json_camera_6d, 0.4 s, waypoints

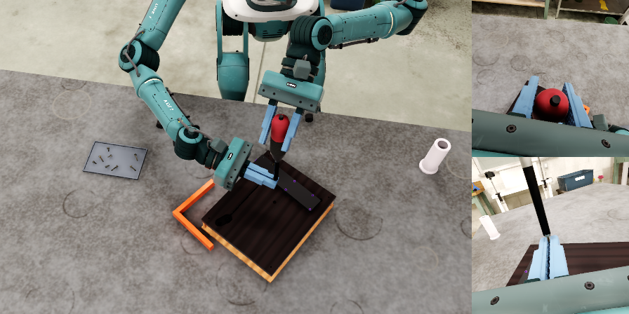R 81 54 1072, 90 41 -11, -41 77 -49, 2. L 73 -29 894, -31 95 10, -91 -33 24, 34. Base. Camera 1830, 0 -54 -84
{"right": {"position": [0.081, 0.054, 1.072], "rotation": [0.118, -0.493, -0.862, -0.412, 0.766, -0.494], "gripper": 0.002}, "left": {"position": [0.073, -0.029, 0.894], "rotation": [-0.258, 0.014, -0.966, -0.915, -0.326, 0.239], "gripper": 0.034}, "base": [0.000, 0.000, 0.000]}

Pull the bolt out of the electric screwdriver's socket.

{"right": {"position": [0.083, 0.054, 1.071], "rotation": [0.115, -0.496, -0.861, -0.411, 0.765, -0.495], "gripper": 0.000}, "left": {"position": [0.070, -0.030, 0.894], "rotation": [-0.232, 0.020, -0.972, -0.914, -0.346, 0.211], "gripper": 0.010}, "base": [0.000, 0.000, 0.000]}
